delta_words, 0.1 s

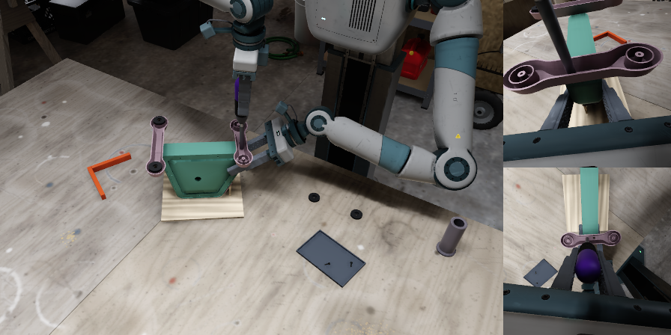R -15 646 872, -5 100 6, 8 -6 99, 32. L -48 854 891, -86 50 -7, -9 -1 100, 47. Base. Camera 976, 0 70 72, 100 0 0

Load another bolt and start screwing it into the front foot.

R up 1 near 2 tipnear 1 ccw 1 tipleft 2 close 9 L left 2 down 1 away 1 cw 1 tipright 1 close 10 B500500500
